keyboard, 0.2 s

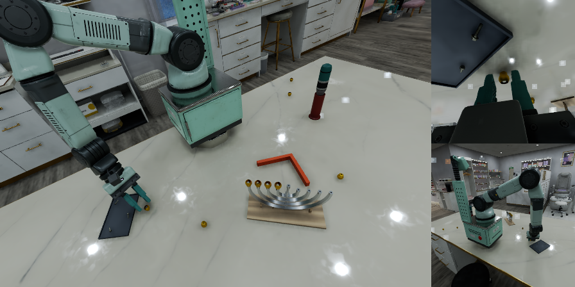R -326 541 328, 42 86 -30, 60 -1 80, 26. Camera 1330, -10 68 72, 99 15 0

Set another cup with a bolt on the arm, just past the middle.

> d3 f3 s3
